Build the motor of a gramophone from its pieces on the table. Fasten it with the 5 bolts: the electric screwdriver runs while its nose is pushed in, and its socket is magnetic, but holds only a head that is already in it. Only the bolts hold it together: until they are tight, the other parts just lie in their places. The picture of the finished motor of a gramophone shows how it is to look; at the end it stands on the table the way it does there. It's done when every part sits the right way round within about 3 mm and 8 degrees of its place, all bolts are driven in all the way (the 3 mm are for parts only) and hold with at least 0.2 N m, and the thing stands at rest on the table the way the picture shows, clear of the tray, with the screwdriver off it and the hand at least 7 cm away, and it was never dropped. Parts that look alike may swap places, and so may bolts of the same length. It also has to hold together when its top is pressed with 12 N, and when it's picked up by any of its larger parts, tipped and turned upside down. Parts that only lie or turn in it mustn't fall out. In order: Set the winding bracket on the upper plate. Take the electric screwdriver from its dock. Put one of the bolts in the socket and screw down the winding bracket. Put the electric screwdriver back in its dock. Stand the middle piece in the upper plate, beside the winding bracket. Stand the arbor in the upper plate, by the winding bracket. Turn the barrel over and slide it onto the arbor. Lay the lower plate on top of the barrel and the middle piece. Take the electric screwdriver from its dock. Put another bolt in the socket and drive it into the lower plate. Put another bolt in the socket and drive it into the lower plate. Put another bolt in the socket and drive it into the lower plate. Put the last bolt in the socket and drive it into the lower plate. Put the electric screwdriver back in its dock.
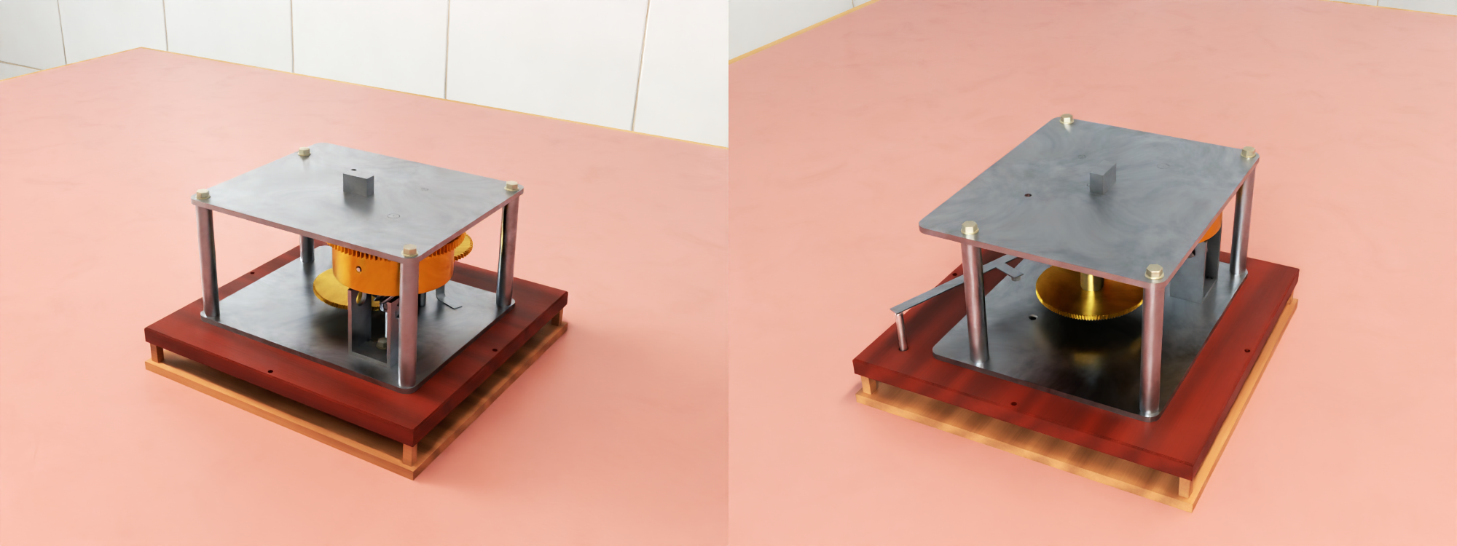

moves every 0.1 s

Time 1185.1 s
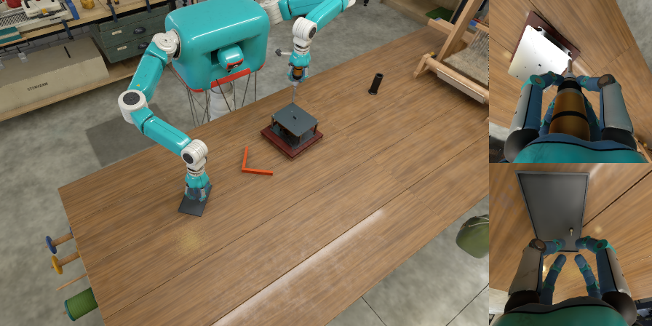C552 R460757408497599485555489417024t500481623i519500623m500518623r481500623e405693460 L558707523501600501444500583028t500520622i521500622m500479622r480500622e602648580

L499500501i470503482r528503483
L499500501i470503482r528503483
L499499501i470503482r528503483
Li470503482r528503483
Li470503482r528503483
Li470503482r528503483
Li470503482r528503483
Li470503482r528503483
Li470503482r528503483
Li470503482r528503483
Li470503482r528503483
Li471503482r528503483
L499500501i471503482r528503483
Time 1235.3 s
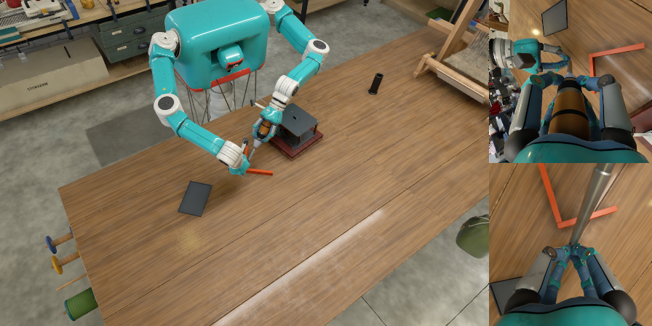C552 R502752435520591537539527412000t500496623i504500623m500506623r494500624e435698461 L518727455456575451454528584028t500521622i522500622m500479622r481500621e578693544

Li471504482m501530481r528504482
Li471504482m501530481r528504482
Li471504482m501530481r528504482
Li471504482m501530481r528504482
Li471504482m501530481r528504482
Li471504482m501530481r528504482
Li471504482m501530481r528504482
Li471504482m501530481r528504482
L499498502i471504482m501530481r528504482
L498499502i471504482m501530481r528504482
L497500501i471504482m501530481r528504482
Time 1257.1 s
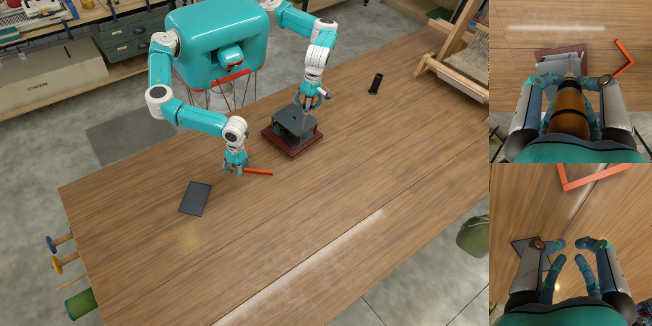C552 R495741427500600500536500407024t500481623i518500623m500519623r481500623e430686459 L563707477500600498480498402028t500521622i522500622m500479622r481500621e582671547

L500500501i470504481m502530480r528504482
L500500501i470504481m502530481r528504482
L500499501i470504480m502530480r528504482
Li470504480m502530480r528504482
Li470504480m502530480r528504482
Li470504481m502530481r528504482
Li470504481m502530481r528504482
Li470504480m502530480r528504482
Li470504480m502530480r528504482
Li470504480m502530480r528504482
Li470504481m502530481r528504482
Li470504481m502530481r528504482
L499498501i470504480m502530480r528504482
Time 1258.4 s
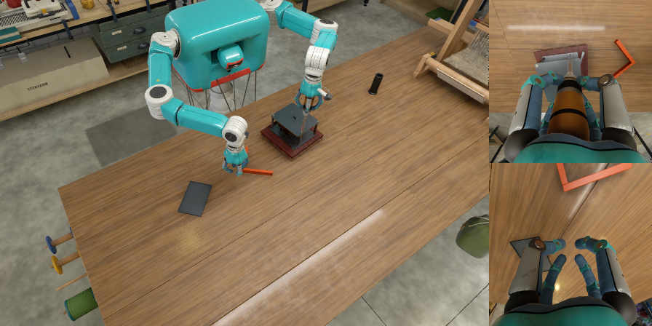C552 R495741427500600500536500407024t500481623i518500623m500519623r481500623e430686459 L564708477500600498480498402028t500521622i522500622m500479622r481500621e583671547

L499500501i470504480m502530480r528504482
L499503501i470504480m502530480r528504482
L500503501i470504481m502530481r528504482
L500502501i470504481m502530481r528504482
L500502501i470504480m502530480r528504482
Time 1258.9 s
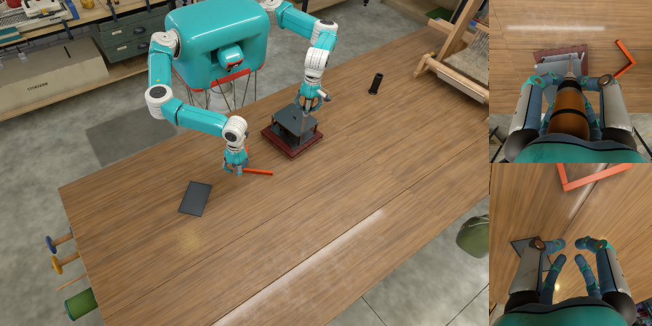C552 R495741427500600500536500407024t500481623i518500623m500519623r481500623e430686459 L564710477500600498480498402028t500521622i522500622m500479622r481500621e583672547

L500503501i470504481m502530481r528504483
Li470504481m502530481r528504483
Li470504481m502530481r528504483
L500503501i470504481m502530481r528504483
Li470504481m502530481r528504483
Li470504481m502530481r528504483
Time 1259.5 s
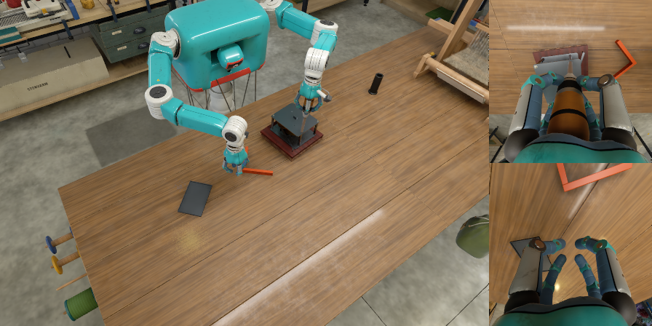C552 R495741427500600500536500407024t500481623i518500623m500519623r481500623e430686459 L564710477500600498480498402028t500521622i522500622m500479621r481500621e583673547

L500503501i470504481m502530481r528504483
Li470504481m502530481r528504483
Li470504481m502530481r528504483
L500503501i470504481m502530481r528504483
Li470504481m502530481r528504483
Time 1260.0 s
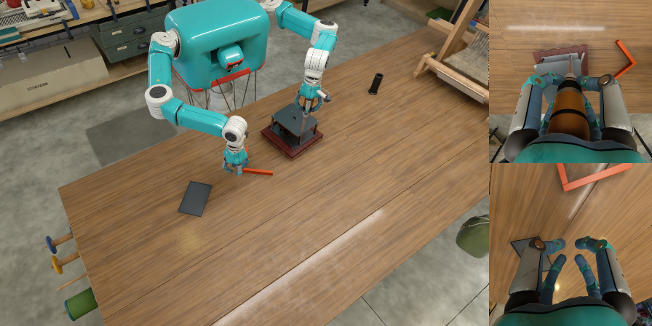C552 R495741427500600500536500407024t500481623i518500623m500519623r481500623e430686459 L564710477500600498480498402028t500521622i522500622m500479621r481500621e583673547

L500503501i470504481m502530481r528504483
L500504501i470504481m502530481r528504483
Li470504481m502530481r528504483
Li470504481m502530481r528504483
Li470504481m502530481r528504483
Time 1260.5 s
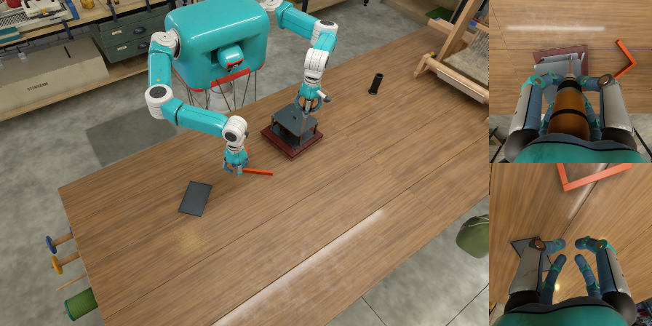C552 R495741427500600500536500407024t500481623i518500623m500519623r481500623e430686459 L564711477500600497480498402028t500521622i522500622m500479621r481500621e583673547

Li470504481m502530481r528504483
Li470504481m502530481r528504483
L500504501i470504481m502530481r528504483
Li470504481m502530481r528504483
Li470504481m502530481r528504483
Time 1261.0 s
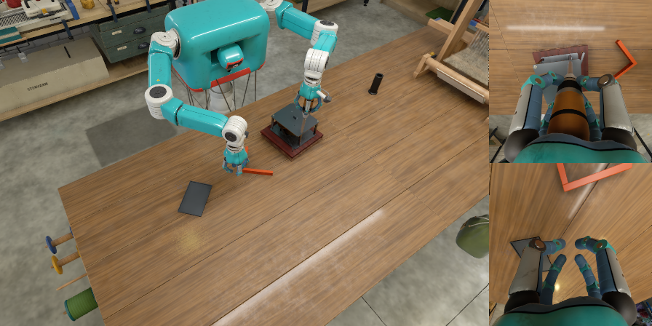C552 R495741427500600500536500407024t500481623i518500623m500519623r481500623e430686459 L564711477500600497480497402028t500521622i522500622m500479621r481500621e583673547

Li470504481m502530481r528504483
Li470504481m502530481r528504483
Li470504481m502530481r528504483
L500504501i470504481m502530481r528504483
Li470504481m502530481r528504483
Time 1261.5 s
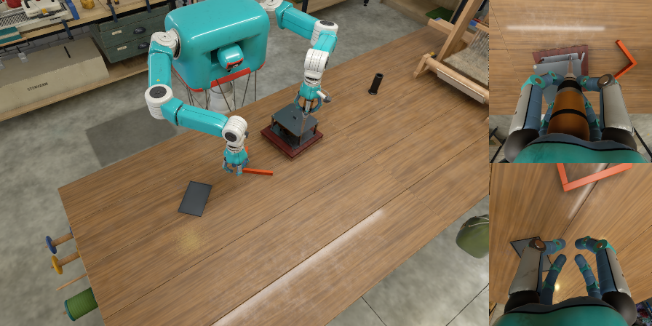C552 R495741427500600500536500407024t500481623i518500623m500519623r481500623e430686459 L563711477500600497480497402028t500521622i522500622m500479621r481500621e583673547

Li470504481m502530481r528504483
Li470504481m502530481r528504483
Li470504481m502530481r528504483
Li470504481m502530481r528504483
Li470504481m502530481r528504483
